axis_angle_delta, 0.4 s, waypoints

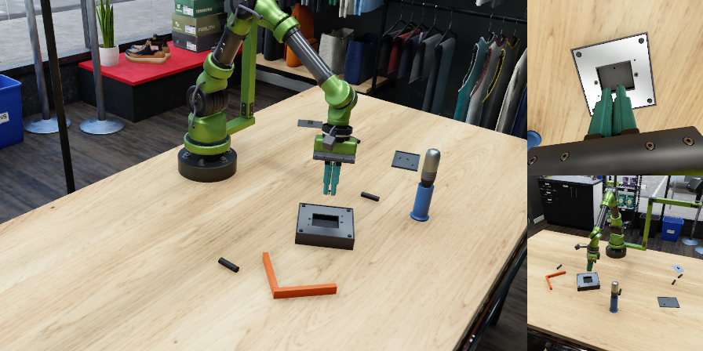R 423 -39 113, 9 -16 -98, -88 -48 0, 6. Camera 931 -1024 732, -51 72 -48, 80 60 5

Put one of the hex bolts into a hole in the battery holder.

position: 0.2 -0.6 -5.6; rotation: 0.88 0.46 0.13 10.1; gripper: 0.0
